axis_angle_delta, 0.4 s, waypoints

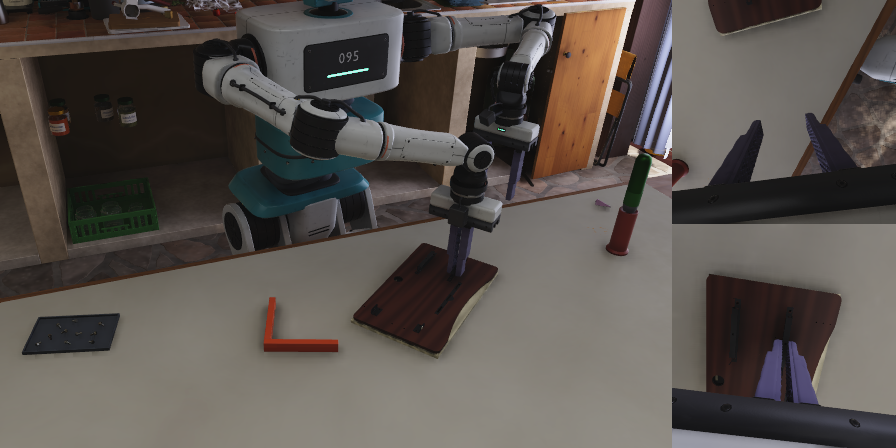R 441 83 38, 0 0 -100, 91 42 0, 7. L 331 289 113, 0 0 -100, -94 -34 0, 60. Base. Camera 1182 -703 774, -71 47 -52, 54 84 2

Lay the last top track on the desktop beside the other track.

right position: 0.0 0.0 -0.6; rotation: 0.24 -0.40 -0.88 0.7; gripper: 0.6
left position: 0.0 0.0 0.0; rotation: -0.60 -0.66 0.45 0.4
base: 0.1 0.0 0.0
